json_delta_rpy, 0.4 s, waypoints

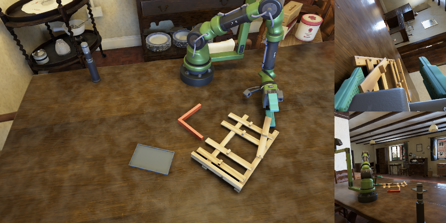R 371 208 830, 95 -28 -13, 6 -22 97, 94. Camera 884 -242 1508, -66 6 -74, 14 99 -4

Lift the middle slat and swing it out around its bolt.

{"arm": {"position": {"x": 3.7, "y": 4.3, "z": 1.1}, "rotation": {"roll": -6.1, "pitch": 1.6, "yaw": 0.8}}}
